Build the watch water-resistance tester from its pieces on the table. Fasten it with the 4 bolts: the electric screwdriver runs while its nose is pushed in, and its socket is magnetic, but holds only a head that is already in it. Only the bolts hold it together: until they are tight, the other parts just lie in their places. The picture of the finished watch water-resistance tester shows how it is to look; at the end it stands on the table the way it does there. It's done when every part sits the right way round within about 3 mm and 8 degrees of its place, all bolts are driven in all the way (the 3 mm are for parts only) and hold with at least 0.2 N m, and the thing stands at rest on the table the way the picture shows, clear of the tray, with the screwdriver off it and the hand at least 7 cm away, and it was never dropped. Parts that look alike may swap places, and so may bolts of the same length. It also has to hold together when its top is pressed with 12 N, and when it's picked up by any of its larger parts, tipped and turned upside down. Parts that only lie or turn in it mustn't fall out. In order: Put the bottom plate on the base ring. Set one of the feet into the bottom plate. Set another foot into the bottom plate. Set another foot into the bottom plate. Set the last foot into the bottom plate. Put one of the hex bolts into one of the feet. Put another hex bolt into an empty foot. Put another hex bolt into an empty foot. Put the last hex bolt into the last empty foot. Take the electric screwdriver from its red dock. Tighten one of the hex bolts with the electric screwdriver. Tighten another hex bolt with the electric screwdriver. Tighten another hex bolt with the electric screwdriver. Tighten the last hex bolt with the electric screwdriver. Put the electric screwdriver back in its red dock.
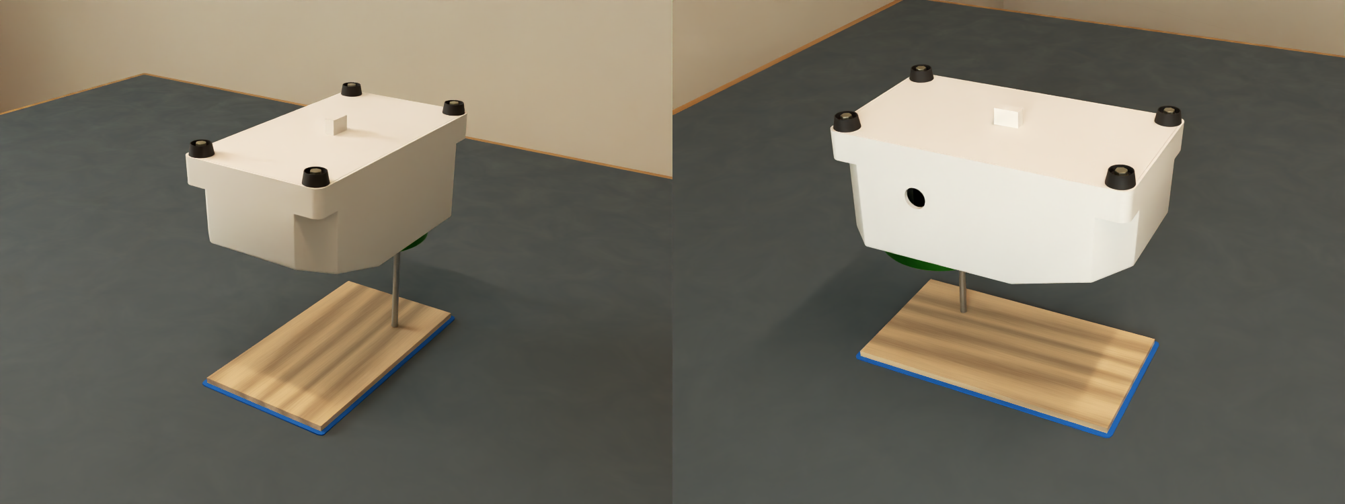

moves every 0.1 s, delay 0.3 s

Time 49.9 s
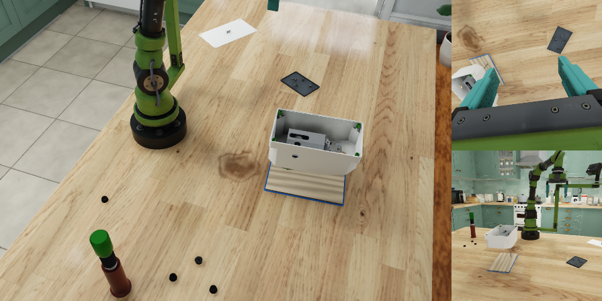C548 R530635506500600500533500594094e459597482

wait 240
R499501504
R497503514500501501500
R494508525501502502460
R491515535501504503460
R489522542502506504460
R488526544502506505500
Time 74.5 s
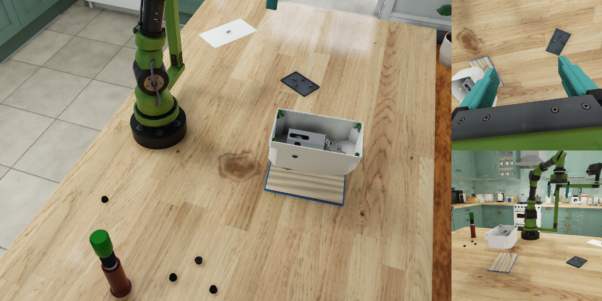C548 R528636511498600501535500594094e459597483

R488529542503506505466
R488530541503507505500
R489531541503508505500
R490531542504508505500
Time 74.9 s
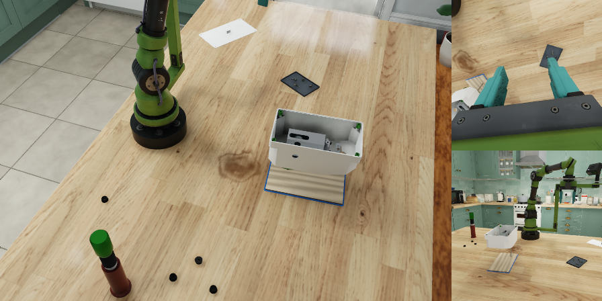C548 R523647529491600503543501590050e462598487

R490532542504508505500
R491532540504508506500
R491532540505508506500
R491533540505508505500
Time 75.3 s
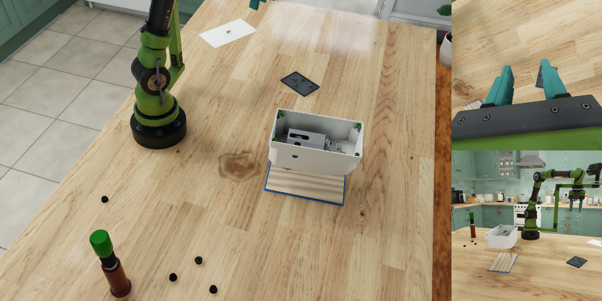C548 R518661547484598509553501585044e468600492

R491533541505508504500e517511514
R491533541505508505500
R491532541505508505500e521515514
R491531542505508504500
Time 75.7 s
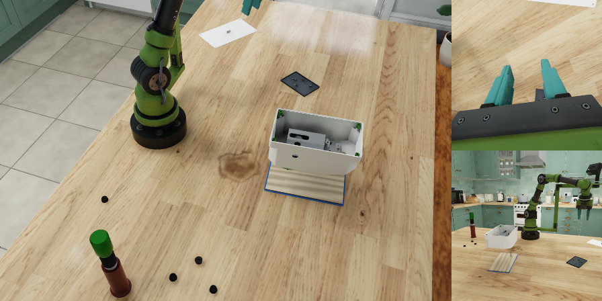C548 R514675565478596517563501578044e475605499

R492530542505508504500e520519516
R491529543505507504500
R492529542505507503500e519523517
R491528541505506502500e519525516
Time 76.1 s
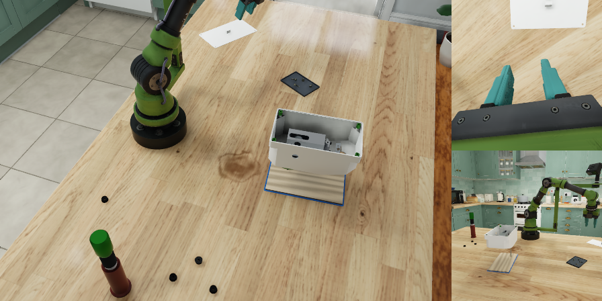C548 R509689583473593526571501570044e483612507

R492526538505506502500e517525515
R493522533504505502500e514523515
R495518526503504501500e512521511
R496512519
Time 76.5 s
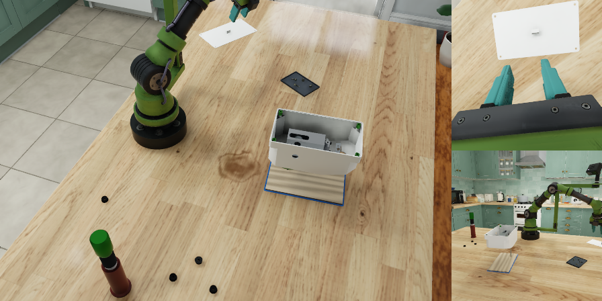C548 R505701600471590534578501563044e490623515

R498507512e507512505
R499503506
R501501501
hold
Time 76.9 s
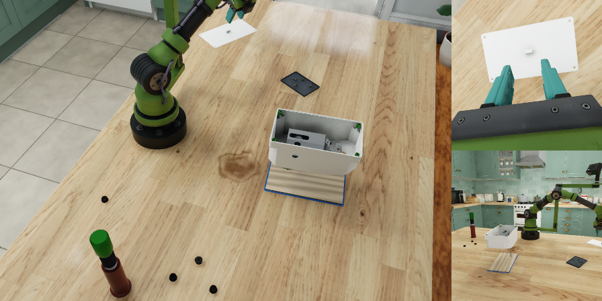C548 R502707609472588537580500560044e494630519

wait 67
R499501501500500500492
R495504506
R491509512
R488515515500501500500e504516510
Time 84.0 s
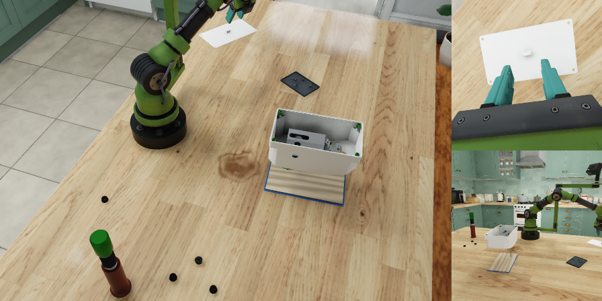C548 R502707609472588537580500560044e495631519

R489520515e508521508
R492523511e509520506
R495523506
R499520502e506513502
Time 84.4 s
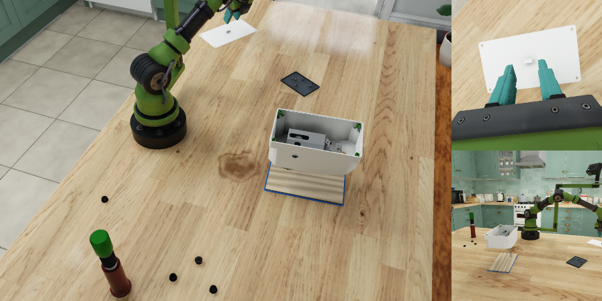C548 R498712614472588537580500560036e496637523

R500516501
R500512500
R500508500
hold
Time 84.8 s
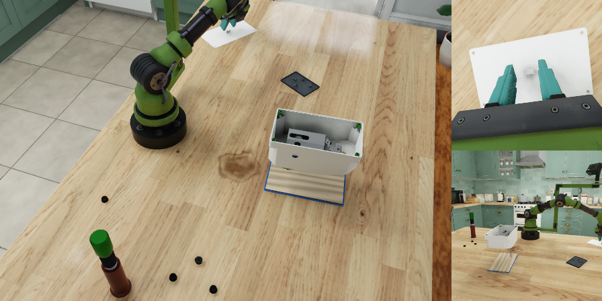C548 R496721616472588537580500560036e498643524

hold
R500500500500500500464
hold
hold
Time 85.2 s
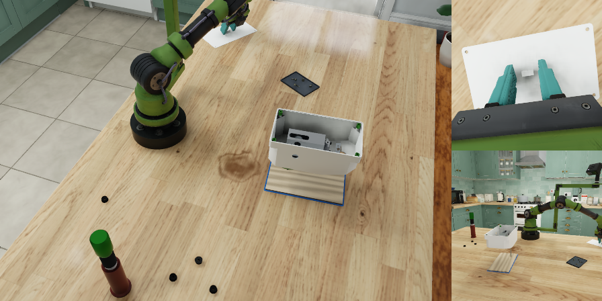C548 R496724616472588538580500560036e498644525

hold
hold
hold
hold
hold
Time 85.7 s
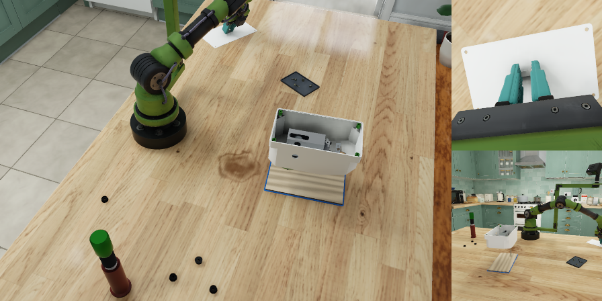C548 R497724617472588538580500560017e498644525

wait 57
R500497500
R500493500
R501489501
R501486501
R504485494
R511486484
R518488473
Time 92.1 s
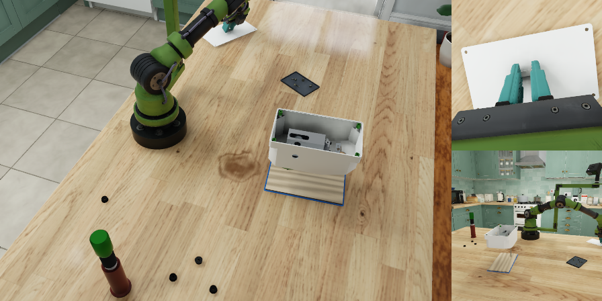C548 R497722617472589537580500560017e498642524

R521490464
R524493458
R524495457e513489464
R524495458
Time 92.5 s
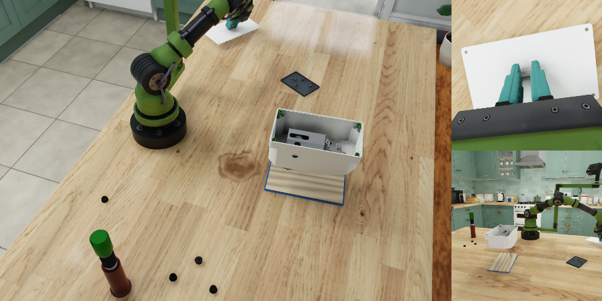C548 R502716608472588538580500560017e501636515

R524495458
R523499459
R523504462
R519512470
